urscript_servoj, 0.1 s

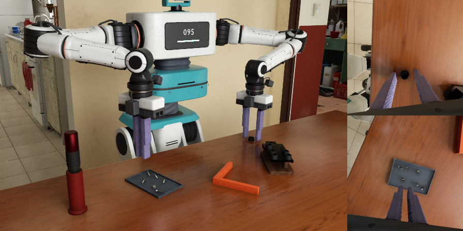R joints 98 72 -106 114 -91 81 -65, 399 -346 98, 1 0 -100, 95 30 1, 12. L joints 83 48 -107 128 -108 76 4, 326 175 20, 0 0 -100, 98 20 0, 44. Torso joints 327. Base. Camera 1196 -792 480, -79 54 -29, 57 82 0
servoj([1.7160, 1.2572, -1.8534, 1.9951, -1.5909, 1.4188, -1.1426]) # right
rq_move(232) # right
servoj([1.4561, 0.8381, -1.8722, 2.2307, -1.8772, 1.3206, 0.0738]) # left
rq_move(167) # left
set_torso([0.327])
set_base([0.000, 0.000, 0.0000])

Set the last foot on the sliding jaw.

servoj([1.4471, 0.8357, -1.8766, 2.2248, -1.8878, 1.3147, 0.0738]) # left
set_base([0.000, 0.000, -0.0002])
